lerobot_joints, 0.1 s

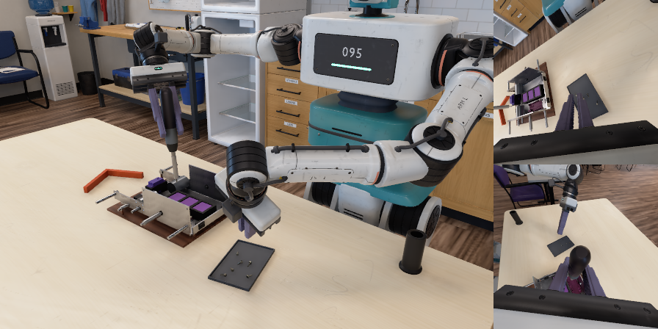R joints 57 83 -47 110 118 -67 -41, 455 -281 261, 30 62 -72, 89 -45 -1, 30. L joints 70 6 -67 53 96 -96 37, 473 -30 107, -42 -38 -83, 4 90 -43, 9. Torso joints 347. Base. Camera 990 442 577, -67 -61 -42, -67 74 -1
{"right_j1.pos": 56.9, "right_j2.pos": 83.2, "right_j3.pos": -47.1, "right_j4.pos": 109.5, "right_j5.pos": 118.0, "right_j6.pos": -66.6, "right_j7.pos": -41.1, "right_grip.pos": 23, "left_j1.pos": 70.2, "left_j2.pos": 6.1, "left_j3.pos": -67.3, "left_j4.pos": 52.8, "left_j5.pos": 96.4, "left_j6.pos": -95.9, "left_j7.pos": 36.8, "left_grip.pos": 7, "t1.pos": 346.6, "forward.pos": 0.0, "left.pos": 0.0, "turn_left.pos": 0.0}

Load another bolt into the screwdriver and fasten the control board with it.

{"right_j1.pos": 56.6, "right_j2.pos": 84.7, "right_j3.pos": -46.9, "right_j4.pos": 106.8, "right_j5.pos": 116.9, "right_j6.pos": -69.0, "right_j7.pos": -42.5, "right_grip.pos": 0, "left_j1.pos": 69.9, "left_j2.pos": 6.0, "left_j3.pos": -67.7, "left_j4.pos": 54.9, "left_j5.pos": 93.7, "left_j6.pos": -94.3, "left_j7.pos": 25.0, "left_grip.pos": 8, "t1.pos": 346.9, "forward.pos": -0.2, "left.pos": 0.0, "turn_left.pos": 0.0}
